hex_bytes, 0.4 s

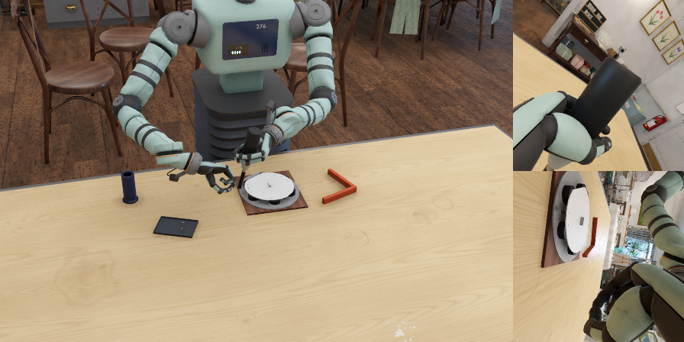R -58 940 1384, 56 63 -53, 76 -14 63, 0, tips 14 33 91, 16 44 91, 6 36 59. L -40 799 1354, -95 4 -31, -31 -26 91, 0, tips 12 -37 102, 19 -50 103, 4 -42 103. Base. Camera 1050, 1 53 85, 100 -2 0

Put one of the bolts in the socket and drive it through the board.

8EB8DD97C6996B35A7FFF80E8077F6800800800800800800800800800800800800FFF800800800800800800800800800800800800
